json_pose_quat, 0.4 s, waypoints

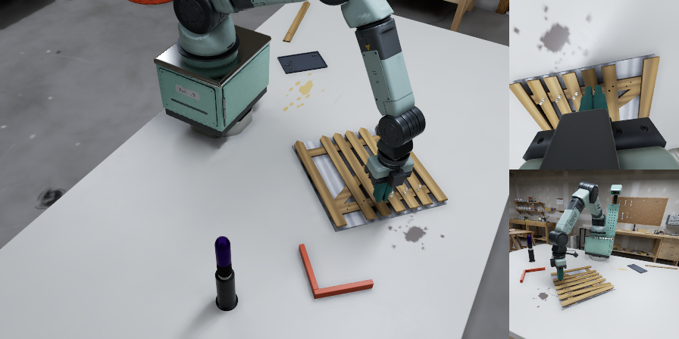R 536 -91 55, -1 1 -100, -67 -74 0, 5. Camera 681 -920 958, -36 59 -72, 85 52 0
{"arm": {"position": [0.536, -0.091, 0.055], "rotation": [0.000, -0.934, 0.358, 0.006], "gripper": 0.005}}

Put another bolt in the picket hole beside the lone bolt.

{"arm": {"position": [0.536, -0.092, 0.053], "rotation": [0.000, -0.933, 0.359, 0.005], "gripper": 0.006}}
